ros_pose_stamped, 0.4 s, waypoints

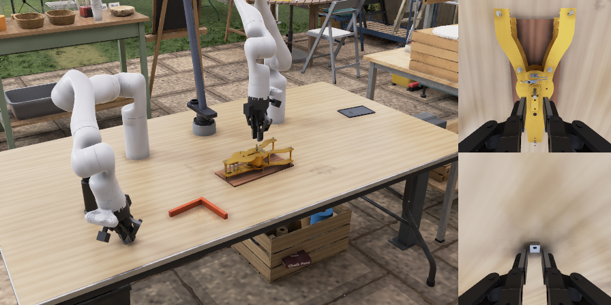R 582 -578 27, -22 27 -94, -77 -64 0, 19. L 407 -3 145, -1 -1 -100, 100 6 -1, 22. Camera 1775 -952 876, -77 47 -44, 52 85 -1
right_pose: {position: {x: 0.5818, y: -0.5776, z: 0.0274}, orientation: {x: -0.892, y: 0.418, z: 0.157, w: 0.075}}
right_gripper: {position: 0.0190}
left_pose: {position: {x: 0.4071, y: -0.0034, z: 0.1450}, orientation: {x: 0.684, y: 0.729, z: -0.006, w: 0.001}}
left_gripper: {position: 0.0222}

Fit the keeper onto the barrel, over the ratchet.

right_pose: {position: {x: 0.5819, y: -0.5774, z: 0.0274}, orientation: {x: -0.892, y: 0.418, z: 0.157, w: 0.075}}
right_gripper: {position: 0.0000}
left_pose: {position: {x: 0.4071, y: -0.0034, z: 0.1448}, orientation: {x: 0.684, y: 0.730, z: -0.006, w: 0.001}}
